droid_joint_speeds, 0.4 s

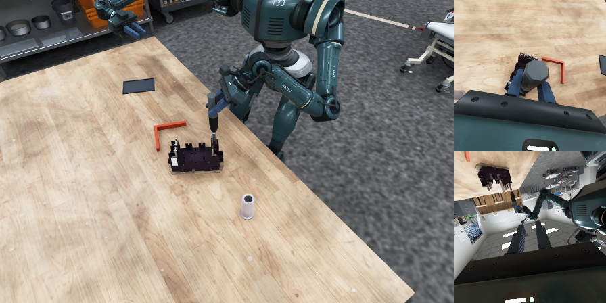R joints 82 83 -89 77 -12 94 82, 399 -383 1062, 0 98 -20, -100 0 0, 22. L joints 45 26 -33 113 47 -83 10, 533 78 1004, 56 -48 -67, -65 -76 0, 29. Torso joints 374. Base. Camera 1113 580 1654, -53 -40 -75, -60 80 0

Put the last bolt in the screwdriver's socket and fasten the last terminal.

[0.00, 0.00, 0.00, 0.00, 0.00, 0.00, 0.00, 0.80, -0.01, 0.01, 0.00, 0.00, 0.00, 0.01, -0.01, 1.00, 0.000, 0.000, 0.000, 0.000]
